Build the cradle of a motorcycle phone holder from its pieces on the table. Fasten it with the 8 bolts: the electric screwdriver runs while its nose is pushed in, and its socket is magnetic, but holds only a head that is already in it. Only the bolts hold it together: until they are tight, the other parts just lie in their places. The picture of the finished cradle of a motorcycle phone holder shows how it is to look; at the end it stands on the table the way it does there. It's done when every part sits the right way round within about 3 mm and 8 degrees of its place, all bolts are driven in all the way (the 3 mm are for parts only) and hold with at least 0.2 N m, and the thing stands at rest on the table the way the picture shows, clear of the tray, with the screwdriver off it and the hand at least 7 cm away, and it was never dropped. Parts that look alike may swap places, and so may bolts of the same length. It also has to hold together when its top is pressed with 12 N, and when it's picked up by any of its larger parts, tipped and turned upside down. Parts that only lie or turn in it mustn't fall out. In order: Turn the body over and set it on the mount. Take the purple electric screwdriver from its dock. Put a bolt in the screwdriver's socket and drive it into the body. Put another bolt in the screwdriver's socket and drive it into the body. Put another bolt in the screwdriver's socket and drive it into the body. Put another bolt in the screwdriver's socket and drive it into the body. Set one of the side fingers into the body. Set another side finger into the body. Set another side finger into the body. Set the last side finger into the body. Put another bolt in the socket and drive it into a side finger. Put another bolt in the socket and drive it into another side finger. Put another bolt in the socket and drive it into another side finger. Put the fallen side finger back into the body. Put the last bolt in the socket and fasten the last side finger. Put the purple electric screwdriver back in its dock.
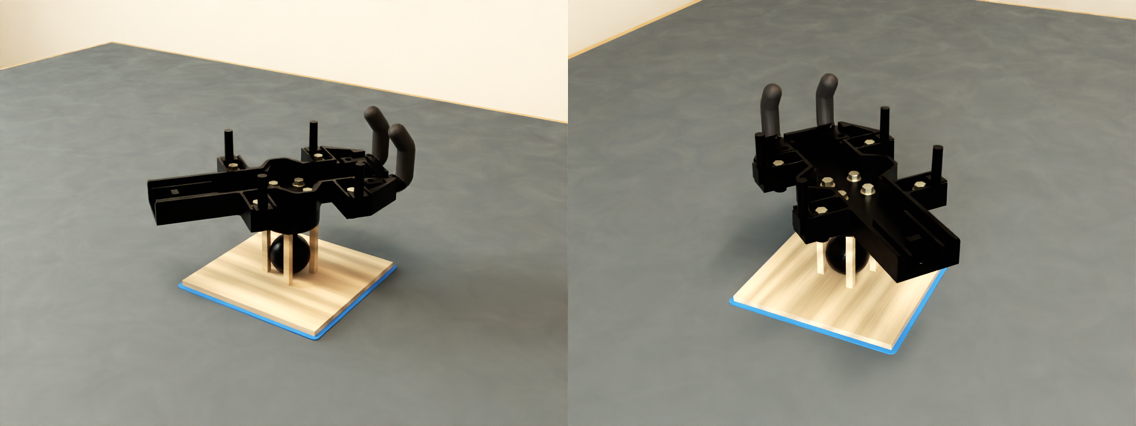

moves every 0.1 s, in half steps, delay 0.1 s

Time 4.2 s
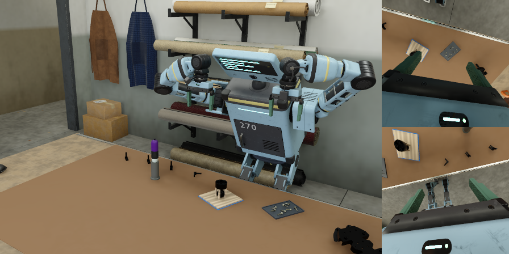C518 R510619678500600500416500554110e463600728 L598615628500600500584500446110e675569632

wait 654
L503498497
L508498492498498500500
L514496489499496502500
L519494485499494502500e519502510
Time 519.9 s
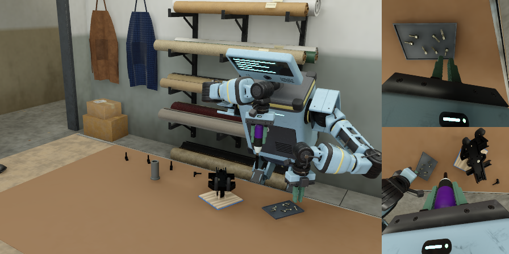C518 R569635610500600498405500531035e523598671 L611695594500600500598500520013e686655603

hold
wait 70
L500508500500500500497
L502528500500500500506
L502542500500500500515
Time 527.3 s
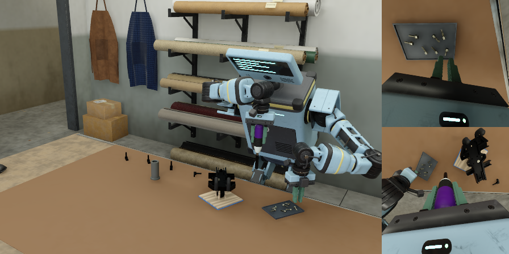C518 R569635610500600498405500531035e523598671 L611695594500600500598500521009e686655603

L501538498
L502528500
L500518502
L500510502
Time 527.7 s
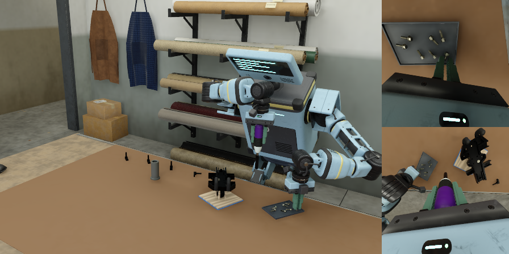C518 R569635609500600498405500531035e523598671 L611703594500600500598500521011e687658605

L499506502500500500485
L500504502500500500476
hold
hold
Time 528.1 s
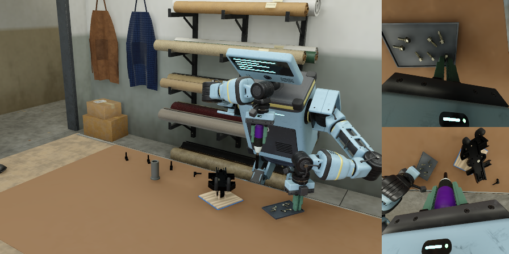C518 R569635610500600498405500531035e523598671 L611705594501600500598499521004e687658605

hold
hold
hold
hold
hold
hold
hold
hold
L500502500
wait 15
L500494500
L498472500
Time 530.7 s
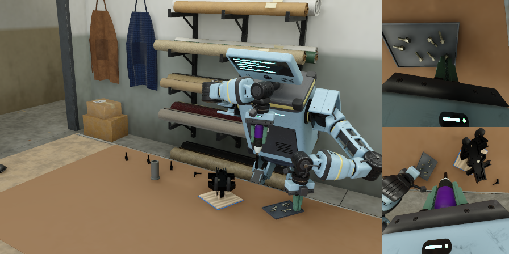C518 R569635610500600498405500531035e523598671 L611705594500600500598500521004e687658605

L492448502501494506500e498478490
L477440507508480517500
L464444512516464527500
L452460521525454535500
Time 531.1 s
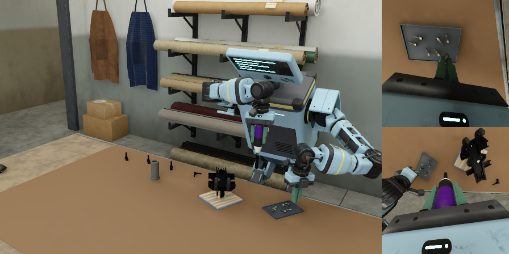C518 R569635610500600498405500531035e523597671 L608694595492600504595507531004e687655604

L444472525532450542500
L440474526537452543500
L440472524541454544500
L438472525545460543500
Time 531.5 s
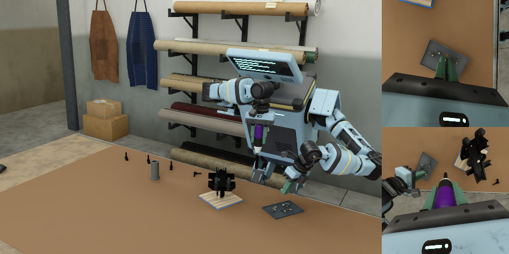C518 R569635610500600498405501531035e523598671 L595687601459589518573520566004e690659607

L438468525547464545500
L434464527550470546500
L435462529550478548500
L433460528549484552500
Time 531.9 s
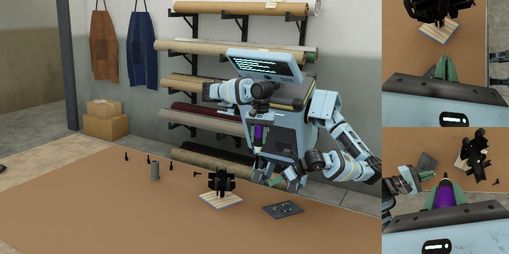C518 R569635610500600498405501531035e523598671 L581680606427561532548512587004e692667613

L438462525545488551500
L453470517532494540500
L470478511517498529500
L485488506507498515500
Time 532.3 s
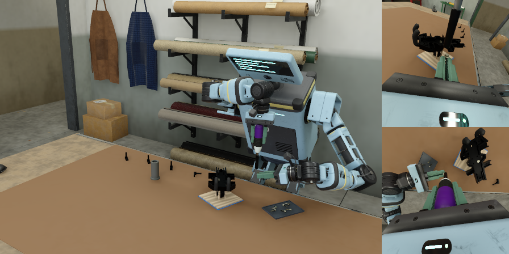C518 R568635610500600498405500531035e523598671 L570672610410523538539500592004e687680621

hold
L500498502
hold
hold
hold
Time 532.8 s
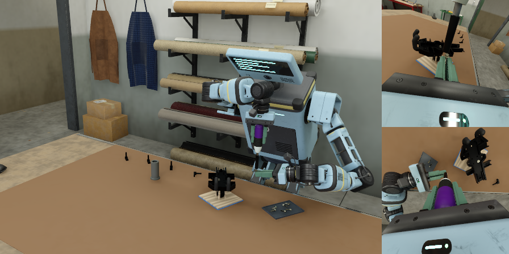C518 R569635610500600498405500531035e523597671 L569671611409519538539500592004e685682623

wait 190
R501502506
R502504510
R500506508 L500500500
R499506504
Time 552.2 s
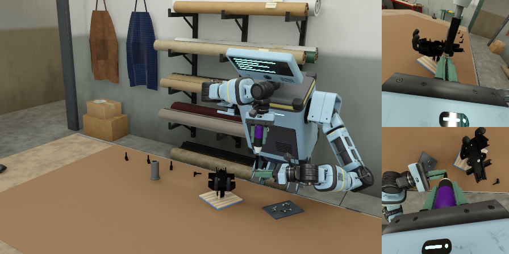C518 R569636611500600498405500531035e522598671 L569671611409519538539500592004e685682623

R500506502
R502506500
R502508500
R500510500
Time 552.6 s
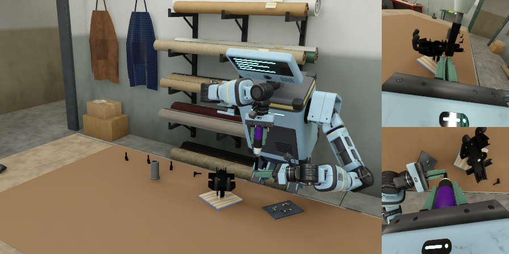C518 R569638611500600498405500531035e521599671 L569672611409519538539500592004e685682623

R500510502 L500498500500500502500
R500508502
hold
hold
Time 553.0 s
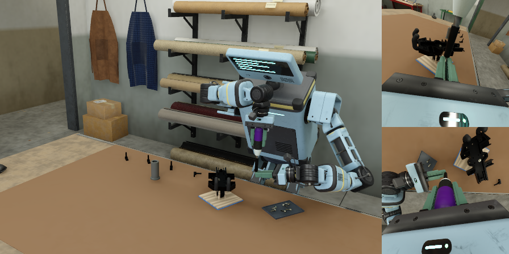C518 R569639611500600497405501531035e521599671 L569672611410519538539500592004e685682623

hold
hold
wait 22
L500498500500500502514
R500500500
